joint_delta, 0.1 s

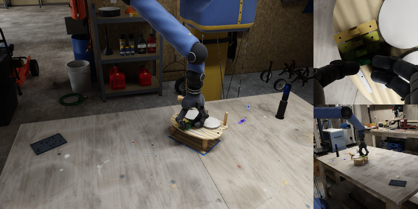R joints 86 53 -116 91 -61 -3 27, 748 -457 100, 0 0 -100, -20 98 0, 20, tips 0 -22 158, 15 20 160, -15 20 160. Torso joints 866. Base. Camera 1686 -843 793, -84 20 -50, 23 97 0

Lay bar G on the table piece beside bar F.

R504502502504495500502499t500500500i500500500m500501500
